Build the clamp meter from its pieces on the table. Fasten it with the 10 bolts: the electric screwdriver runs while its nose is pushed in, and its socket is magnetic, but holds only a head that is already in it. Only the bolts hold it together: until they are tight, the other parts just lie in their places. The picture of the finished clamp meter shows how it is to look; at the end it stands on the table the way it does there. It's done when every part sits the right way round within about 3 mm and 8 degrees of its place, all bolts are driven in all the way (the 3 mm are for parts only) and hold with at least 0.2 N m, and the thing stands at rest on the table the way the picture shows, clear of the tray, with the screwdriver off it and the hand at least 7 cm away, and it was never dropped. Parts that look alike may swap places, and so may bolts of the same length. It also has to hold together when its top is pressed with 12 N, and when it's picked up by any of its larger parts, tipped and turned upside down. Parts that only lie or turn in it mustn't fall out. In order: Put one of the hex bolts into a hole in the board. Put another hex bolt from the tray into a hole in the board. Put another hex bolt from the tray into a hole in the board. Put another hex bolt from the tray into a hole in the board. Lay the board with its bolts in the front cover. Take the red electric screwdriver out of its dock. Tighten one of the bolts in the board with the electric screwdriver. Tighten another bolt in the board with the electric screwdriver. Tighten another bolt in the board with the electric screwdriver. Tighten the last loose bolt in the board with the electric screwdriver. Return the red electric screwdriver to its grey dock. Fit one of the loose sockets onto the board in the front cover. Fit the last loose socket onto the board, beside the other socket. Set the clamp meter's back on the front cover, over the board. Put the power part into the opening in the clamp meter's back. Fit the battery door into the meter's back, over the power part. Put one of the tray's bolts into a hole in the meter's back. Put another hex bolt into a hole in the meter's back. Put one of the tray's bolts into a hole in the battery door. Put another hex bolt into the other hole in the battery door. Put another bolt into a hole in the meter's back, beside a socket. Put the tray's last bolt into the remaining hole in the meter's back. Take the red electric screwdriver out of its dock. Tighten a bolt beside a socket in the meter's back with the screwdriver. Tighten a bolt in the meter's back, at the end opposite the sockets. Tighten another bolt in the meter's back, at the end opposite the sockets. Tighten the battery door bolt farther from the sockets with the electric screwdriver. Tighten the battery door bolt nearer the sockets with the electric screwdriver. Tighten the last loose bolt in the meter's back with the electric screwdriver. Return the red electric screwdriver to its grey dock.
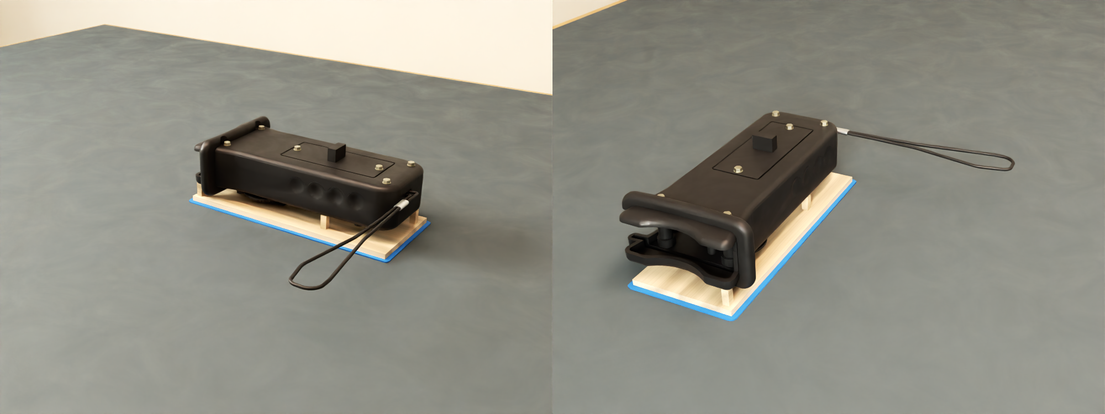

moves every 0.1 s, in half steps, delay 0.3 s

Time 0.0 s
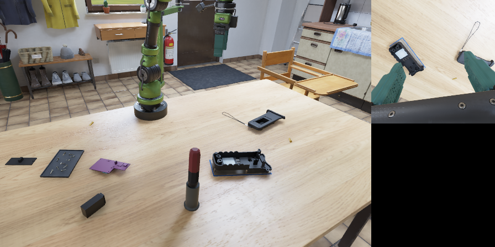C531 R532556465500600500528500596094e471518508

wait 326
Re505500507
hold
Re507500509
hold
Re507500509
hold
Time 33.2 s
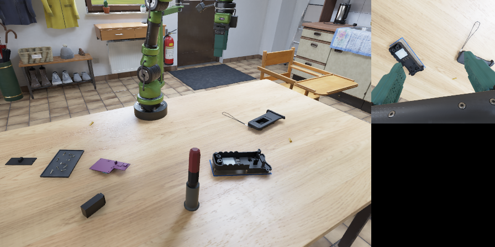C531 R532556465500600500528500596094e471518509

Re507500509
hold
Re510502513
hold
